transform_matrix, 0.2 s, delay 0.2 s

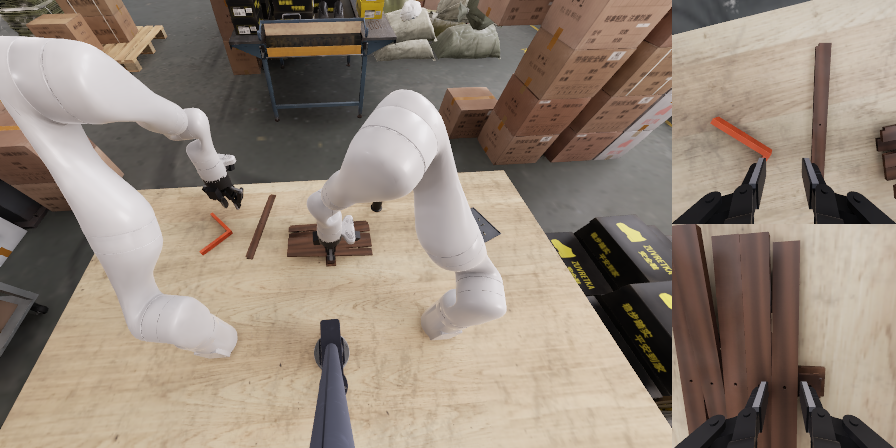R 323 -16 48, 11 0 -99, -99 0 -11, 34. L 483 325 141, 0 0 -100, -22 -98 0, 38. Camera -89 -5 814, 56 -4 -83, -7 -100 0
right matrix: 0.000 -0.994 0.111 0.323 -1.000 0.000 -0.004 -0.016 0.004 -0.111 -0.994 0.048; gripper: 0.034
left matrix: 0.976 -0.216 0.002 0.483 -0.216 -0.976 -0.002 0.325 0.002 0.002 -1.000 0.141; gripper: 0.038

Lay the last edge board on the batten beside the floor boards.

right matrix: -0.033 -0.993 0.111 0.324 -0.999 0.033 -0.006 -0.027 0.003 -0.111 -0.994 0.075; gripper: 0.014
left matrix: 0.976 -0.217 0.002 0.482 -0.217 -0.976 -0.002 0.292 0.002 0.002 -1.000 0.111
